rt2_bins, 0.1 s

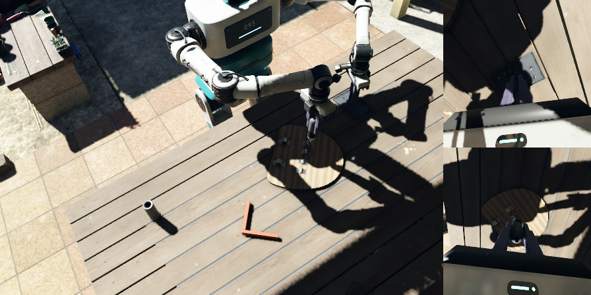R 501 35 182, -1 0 -100, 100 -1 -1, 31. L 401 347 40, 1 3 -100, -93 36 0, 8. Base. Camera 1113 -584 1287, -54 21 -81, 51 85 -12

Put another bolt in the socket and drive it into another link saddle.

0 128 128 128 128 128 128 212 128 128 128 128 128 128 237 128 128 128
